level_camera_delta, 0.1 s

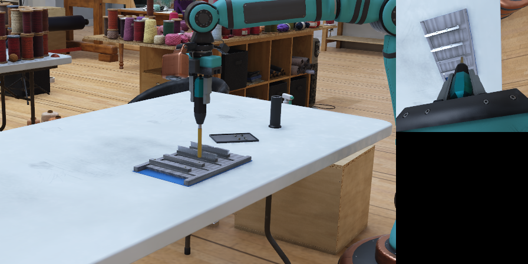R 15 361 1780, 1 100 0, 79 -1 -61, 34. Base. Camera 572, 1 25 97, 100 -2 0

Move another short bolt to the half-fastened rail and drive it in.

R500501500499500500467 B500500500
